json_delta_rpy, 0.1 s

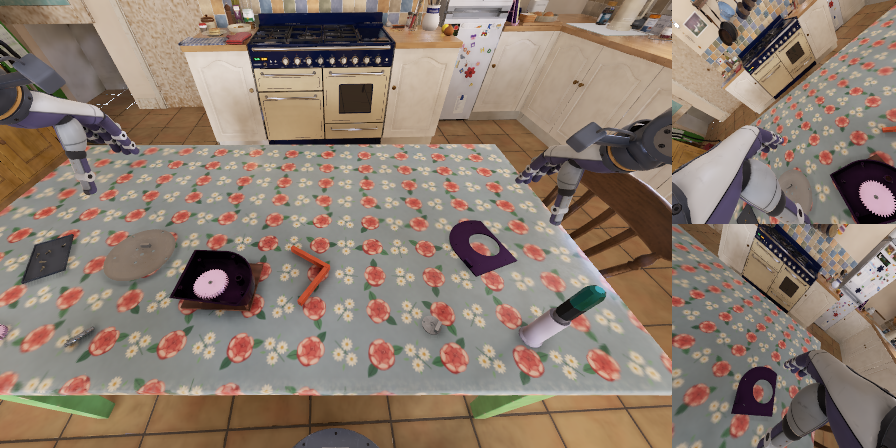R 508 -392 1052, 0 0 -100, 100 0 0, 96, tips 15 -12 123, 21 106 124, 4 106 125, -13 107 122, -28 104 102. L 510 387 1123, -1 0 -100, -100 0 1, 96, tips 15 12 123, 21 -106 124, 4 -106 125, -13 -107 122, -28 -104 102. Base. Camera 130 -4 1379, 69 0 -73, 0 -100 0

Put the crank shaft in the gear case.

{"base": {"forward": 0.0, "left": 13.6, "turn_left": 0.0}}
